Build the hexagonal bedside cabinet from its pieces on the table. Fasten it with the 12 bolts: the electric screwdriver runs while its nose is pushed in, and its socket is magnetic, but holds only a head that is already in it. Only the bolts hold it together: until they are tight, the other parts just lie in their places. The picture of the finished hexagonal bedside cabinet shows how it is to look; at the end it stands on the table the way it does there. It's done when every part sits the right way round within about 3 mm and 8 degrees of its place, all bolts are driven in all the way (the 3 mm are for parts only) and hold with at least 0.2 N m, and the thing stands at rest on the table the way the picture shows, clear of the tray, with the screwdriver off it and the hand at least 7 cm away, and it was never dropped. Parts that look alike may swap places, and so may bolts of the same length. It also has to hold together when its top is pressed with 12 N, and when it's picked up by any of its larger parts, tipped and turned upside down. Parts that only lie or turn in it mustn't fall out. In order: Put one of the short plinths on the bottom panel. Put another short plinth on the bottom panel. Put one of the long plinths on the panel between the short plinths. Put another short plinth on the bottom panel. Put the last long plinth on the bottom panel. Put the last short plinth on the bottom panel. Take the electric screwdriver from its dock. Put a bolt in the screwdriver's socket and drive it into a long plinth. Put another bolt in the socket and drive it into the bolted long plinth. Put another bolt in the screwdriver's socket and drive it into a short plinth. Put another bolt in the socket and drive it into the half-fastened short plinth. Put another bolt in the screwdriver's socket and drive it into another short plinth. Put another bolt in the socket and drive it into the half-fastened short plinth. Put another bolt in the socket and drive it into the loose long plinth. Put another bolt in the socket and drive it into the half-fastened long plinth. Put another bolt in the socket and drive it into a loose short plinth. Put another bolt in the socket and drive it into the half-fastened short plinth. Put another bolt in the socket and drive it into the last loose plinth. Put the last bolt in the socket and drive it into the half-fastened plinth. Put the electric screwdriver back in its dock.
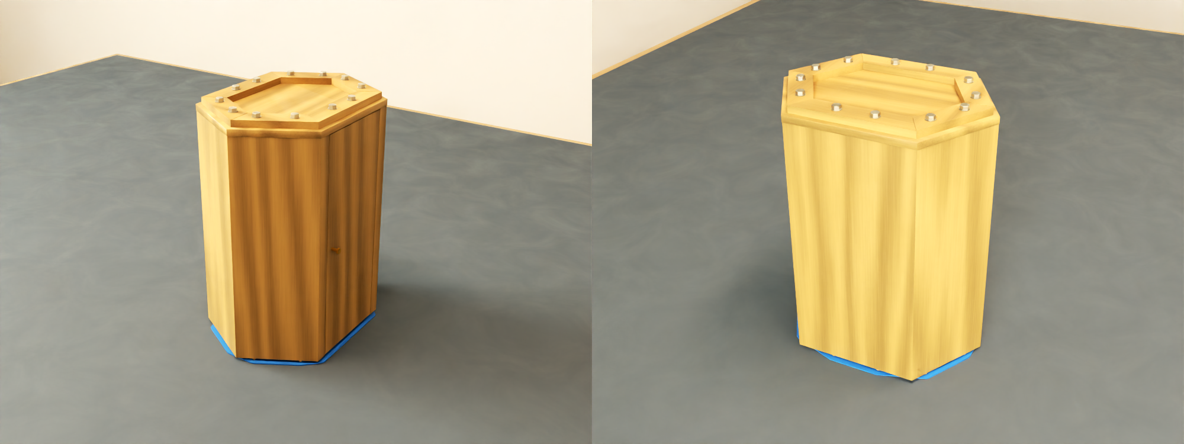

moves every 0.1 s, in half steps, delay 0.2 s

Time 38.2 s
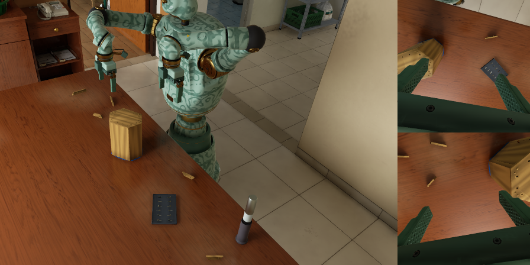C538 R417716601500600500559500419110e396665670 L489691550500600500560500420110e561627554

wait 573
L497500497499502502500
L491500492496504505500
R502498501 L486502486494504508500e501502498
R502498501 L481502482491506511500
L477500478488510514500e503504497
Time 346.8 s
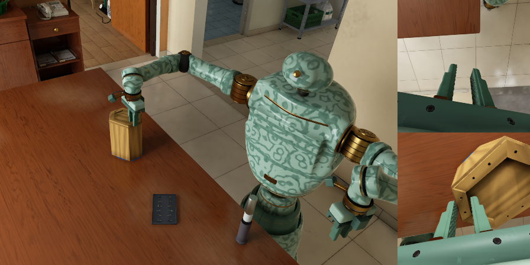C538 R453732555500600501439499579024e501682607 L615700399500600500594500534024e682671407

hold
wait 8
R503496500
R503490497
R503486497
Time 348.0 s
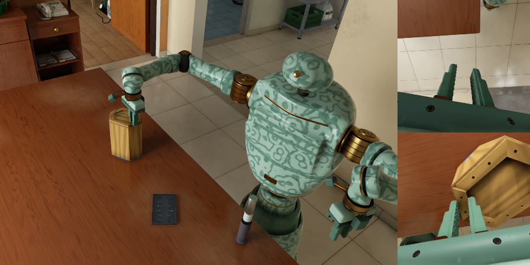C538 R453732555500600501439499579016e501682607 L615700399500600500594500534024e682671407

R503486497
R503488497
hold
hold
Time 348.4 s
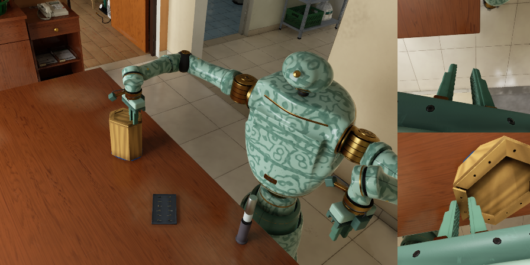C538 R453730554500600501439499579016e501682607 L615700399500600500594500534024e682671407

hold
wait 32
R502506501503500497500
R503512503506500492500
R502514501506500492500
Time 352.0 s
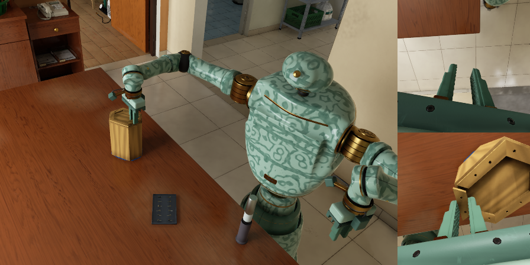C538 R453729554500600501439499579016e501682607 L615700399500600500594500534024e682671407

R502512501
R500506503
R499502504
R498500506
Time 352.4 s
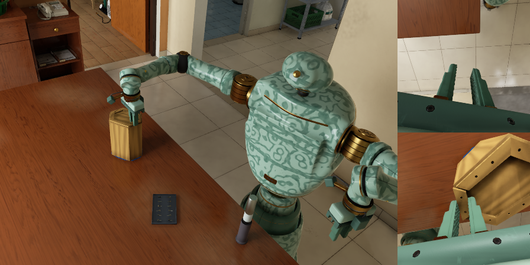C538 R453732554504600504439499579016e500682605 L615700399500600500594500534024e682671407

R498500506
R499502504
R500506503
R502506501
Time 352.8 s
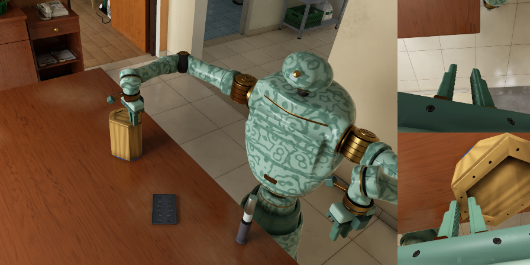C538 R453732555504600504439499579016e500682605 L615700399500600500594500534024e682671407

R502508501
hold
hold
hold
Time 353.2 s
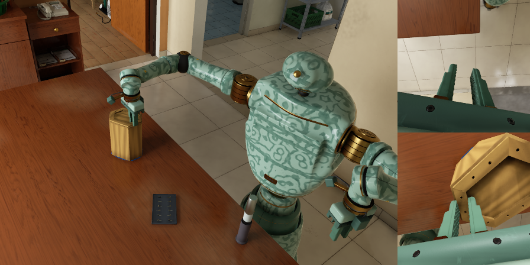C538 R453733555504600504439499579016e500682606 L615700399500600500594500534024e682671407

hold
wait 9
R500506503500500500515
R502506501500500500508
R501502498
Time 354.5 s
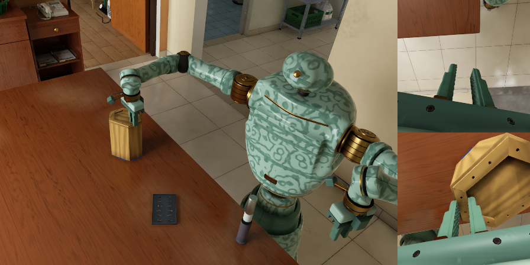C538 R453733555504600504439499579016e500682606 L615700399500600500594500534024e682671407

hold
hold
hold
hold
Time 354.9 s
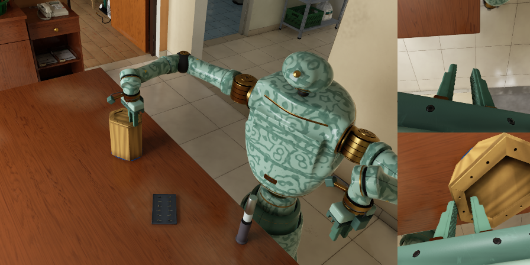C538 R453733555503600504439499580024e500682606 L615700399500600500594500534024e682671407

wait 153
R503500500
R501494498
R500482500
R501460498
R509446492500496500500
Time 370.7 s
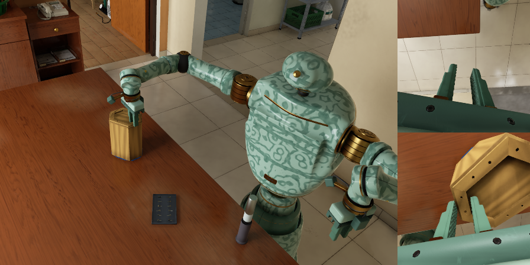C538 R453732555504600504439499579024e500682606 L615700399500600500594500534024e682671407

R533454470500488500500
R558472450500480500540
R575484435500472500540
R584488432498470499534
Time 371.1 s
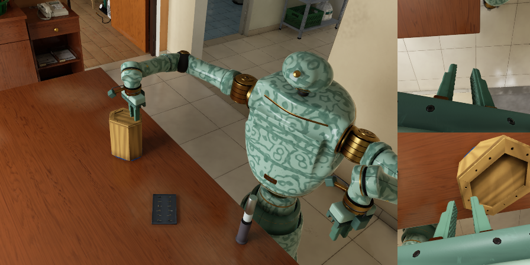C538 R456724553503600503436499577024e500681605 L615699399500600500594500534024e682671407

R582494431498470499500
R581496429498470499500
R580494427498468499500e475488461
R583492426498468499500
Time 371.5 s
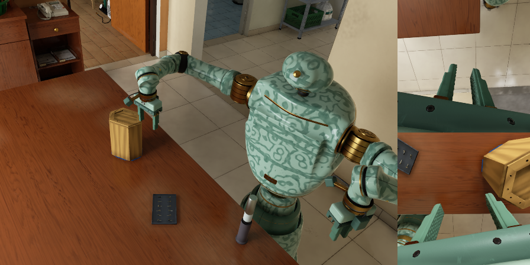C538 R472721539502600504422499562069e498681602 L615700399500600500594500534024e682671407

R583494426498468499500
R582498425498468499500e472486434
R580496421498470499500 Le498504499
R584492422498470499500e471482413
